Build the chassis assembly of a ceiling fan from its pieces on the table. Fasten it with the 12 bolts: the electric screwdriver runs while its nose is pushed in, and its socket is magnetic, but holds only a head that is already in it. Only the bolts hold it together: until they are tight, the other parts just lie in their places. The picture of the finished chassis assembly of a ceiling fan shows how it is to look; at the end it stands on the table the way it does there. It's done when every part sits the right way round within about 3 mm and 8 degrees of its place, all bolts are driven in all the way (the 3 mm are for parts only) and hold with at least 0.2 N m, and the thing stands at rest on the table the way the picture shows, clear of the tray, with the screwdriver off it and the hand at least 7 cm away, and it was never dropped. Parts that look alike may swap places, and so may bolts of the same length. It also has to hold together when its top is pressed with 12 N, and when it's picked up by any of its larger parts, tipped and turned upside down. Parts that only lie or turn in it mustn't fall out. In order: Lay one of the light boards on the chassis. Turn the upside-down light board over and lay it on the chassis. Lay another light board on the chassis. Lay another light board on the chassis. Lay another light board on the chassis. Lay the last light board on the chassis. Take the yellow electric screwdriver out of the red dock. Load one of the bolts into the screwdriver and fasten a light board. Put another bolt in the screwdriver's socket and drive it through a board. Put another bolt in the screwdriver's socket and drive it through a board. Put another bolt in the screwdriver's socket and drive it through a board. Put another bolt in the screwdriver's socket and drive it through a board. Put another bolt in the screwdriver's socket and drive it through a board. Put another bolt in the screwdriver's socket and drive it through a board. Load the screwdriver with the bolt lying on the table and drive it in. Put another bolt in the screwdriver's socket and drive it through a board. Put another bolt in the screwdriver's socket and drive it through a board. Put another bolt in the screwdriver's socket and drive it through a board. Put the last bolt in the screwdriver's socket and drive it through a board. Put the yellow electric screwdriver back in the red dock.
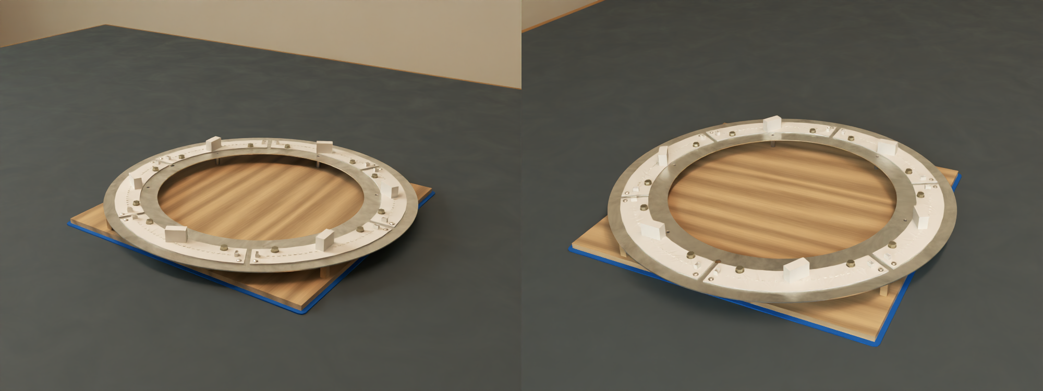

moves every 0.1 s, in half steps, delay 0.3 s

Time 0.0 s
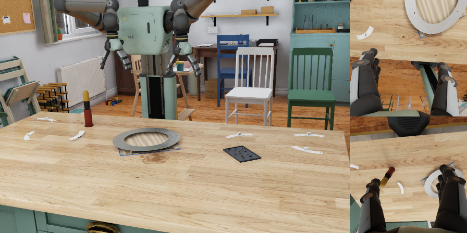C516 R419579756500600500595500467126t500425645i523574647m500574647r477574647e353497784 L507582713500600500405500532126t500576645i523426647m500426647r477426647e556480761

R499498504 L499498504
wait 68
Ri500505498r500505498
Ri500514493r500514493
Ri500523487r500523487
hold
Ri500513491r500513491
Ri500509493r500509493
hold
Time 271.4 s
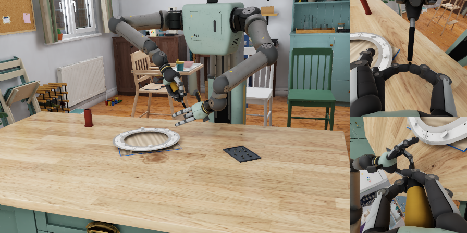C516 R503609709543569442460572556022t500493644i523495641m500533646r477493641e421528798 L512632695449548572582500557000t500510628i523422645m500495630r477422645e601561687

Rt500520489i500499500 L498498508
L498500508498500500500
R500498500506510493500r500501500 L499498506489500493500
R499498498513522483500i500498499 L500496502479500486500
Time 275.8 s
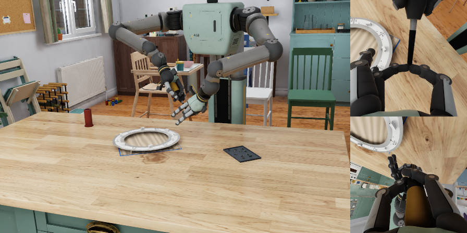C516 R500611708539570440566525571022t500493644i523495641m500533646r477492640e419537802 L512631695460573556582500557000t500511629i523422645m500494631r477422645e605556686

Lt500504500i500486492r500484490
Li500486492r500483489
Li500487491r500487491
Li500489492r500491493
R501496504 Li500493494
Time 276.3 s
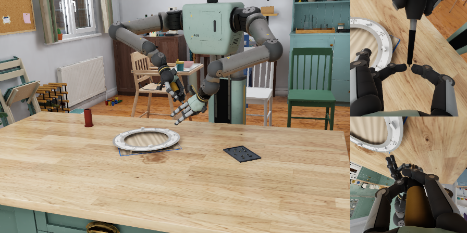C516 R500611708539570440566525571022t500493644i523495641m500533646r477493640e419537802 L512631695460573556582500557011t500516629i523411639m500487631r477410638e605556686

R499492506r500500501 Lr500498498
R494486509 Lr500497497
R490482514 Li500497497
R492482516
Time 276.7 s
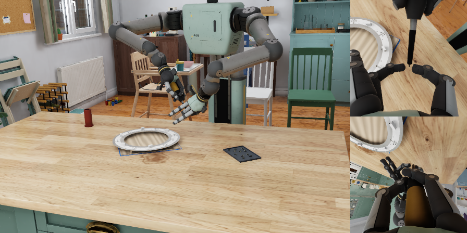C516 R500611709539570440566525571022t500493644i523495641m500533646r477493640e419537803 L512631695460573556582500557012t500516628i523399631m500486631r477400632e605556686

R495484513
R496488509
Rr500499499
hold
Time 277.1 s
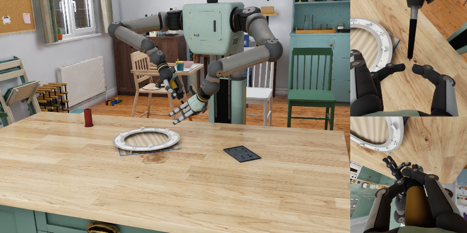C516 R498607711539570440566525571022t500493644i523495641m500533646r477493641e418535806 L512631695460573556582500557012t500516628i523400632m500486631r477400632e605556686

hold
hold
Rr500501500
hold
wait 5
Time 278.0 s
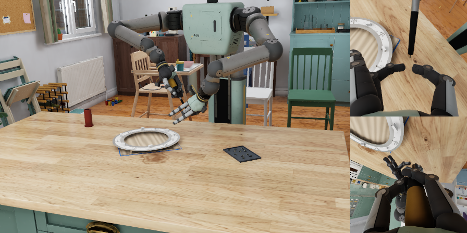C516 R497607712539570440566525571022t500493644i523495641m500533646r477493640e418535806 L512631695460573556582500557012t500516628i523400632m500486631r477400632e605556686

hold
Ri500497498
hold
hold
Ri500498499
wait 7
Rr500500501
hold
hold
Ri500499500
Rr500500499
hold
Ri500498499
hold
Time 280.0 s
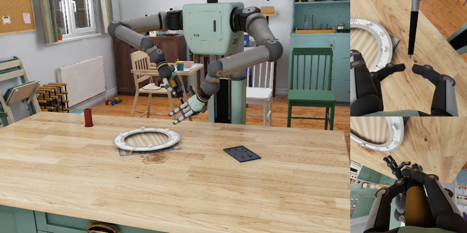C516 R497607712539570440566525571022t500493644i523495641m500533646r477493640e418535806 L512631695460573556582500557012t500516628i523400632m500486631r477400632e605556686

Rr500500501
hold
hold
hold
Rr500500499
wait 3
Rr500500501
hold
L501500502
R497496503 L505504497
R493494504500498502500r500500499 L509512490
R485494502501498504500 L518518476493508504500
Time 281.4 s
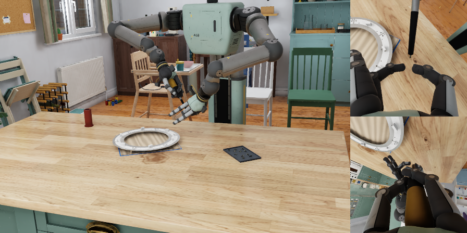C516 R497607712539570440566525571022t500493644i523495641m500533646r477493641e418535806 L512632695460573556582500557012t500516628i523400632m500486631r477400632e605556686

R475496500504496509500 L529522460484516506500
R462496497504494516500 L539520444475528510500
R452498492506492518500r500500501 L544516431466542512500
R445502488509490523500 L548510423459552514500
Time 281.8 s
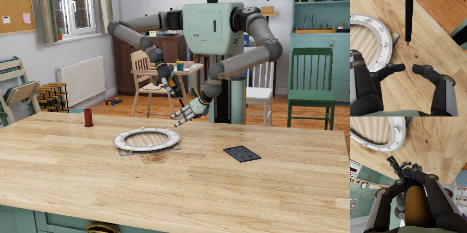C516 R494607712537572441564526572022t500493644i523495641m500533646r477493640e417533807 L516635690462575555585505552012t500516628i523400632m500486631r477400632e605555686

R438506484510488525500e509464473 L551504420455562513500
R436508482510488527500 L553502423456566512500e472452487
R435508481510486527500r500500499 L551500422458568510500
R435508481510486527500 L549502422461570507500
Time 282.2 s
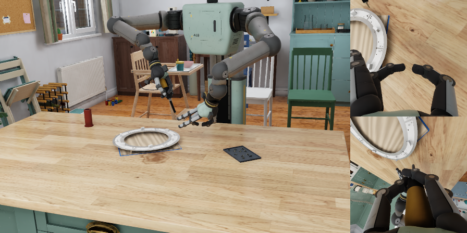C516 R482608709529580448553532579022t500493644i523495641m500533646r477493641e418527804 L526639673472585544596525513012t500516628i523400632m500486631r477400632e602548683

R432512483512486528500 L549504420462574503500
R435510479512486526500 L547502421467574500500
R437510480514486524500r500500501 L549502422470574497500
R435508481514484524500 L551502422472576495500
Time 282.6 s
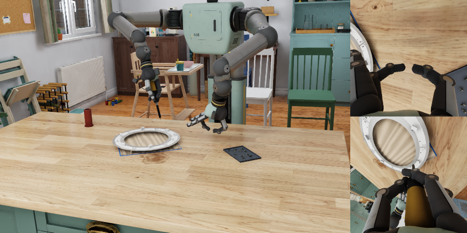C516 R467611705517589457538535586022t500493644i523495641m500533646r477493640e421521797 L537640655486595529586526456012t500516628i523400632m500486631r477400632e596539681

R435508481514484524500 L550504424475574492500
R436508482513486524500 L546510431480566491500
R444508484511486521500r500499499 L537516441484556490500
R453506488510488517500 L529524458490540491500
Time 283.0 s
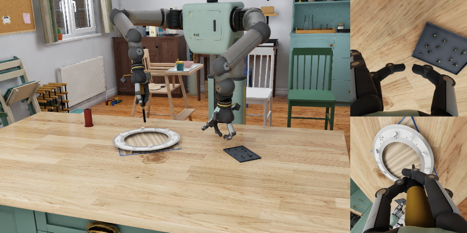C516 R451614699503595469519529594022t500493644i523495641m500533646r477493641e426517789 L550641635503599512543509410012t500516628i523400632m500486631r477400632e588535681

R465504491509492513500 L518526476493524494500
R474502496506494510500 L511524488
R486500499504496507500r500501500 L505516497
R494498500 L501508502
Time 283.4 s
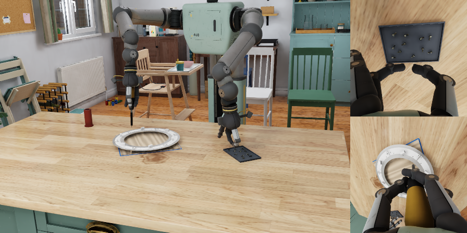C516 R441616696495597477508524597022t500493644i523495641m500533646r477492641e431515781 L556647625510599504519502402012t500516628i523400632m500486631r477400632e580539683

R498496501
hold
L500496506
hold
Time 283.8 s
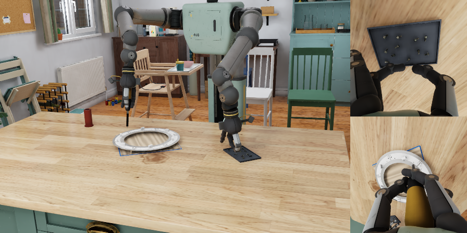C516 R440616696493597478507523597022t500493644i523495641m500533646r477493640e433515779 L556649625510599503519501402012t500516628i523400632m500486631r477400632e578542684

hold
hold
hold
hold
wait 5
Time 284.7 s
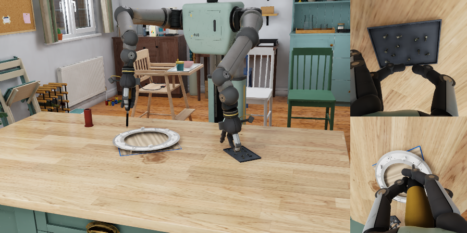C516 R439616696493597478507523597022t500493644i523495641m500533646r477493640e433515780 L556649625510599503519501402012t500516628i523400632m500486631r477400632e578542684

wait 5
Rr500501501
hold
hold
hold
